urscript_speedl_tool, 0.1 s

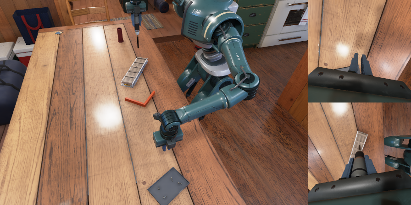R -109 515 1231, 0 100 0, 96 0 27, 30. L 49 748 497, -2 99 13, 95 -2 31, 10. Base. Camera 822, 0 69 72, 100 0 0

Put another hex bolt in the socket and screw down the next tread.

speedl(in_tool([0.000, 0.000, 0.000, 0.00, 0.00, 0.00]), a=5) # right
rq_move(255) # right
speedl(in_tool([-0.224, -0.031, -0.034, 0.07, -0.26, -0.05]), a=5) # left
rq_move(231) # left
set_base([0.000, 0.000, 0.00])
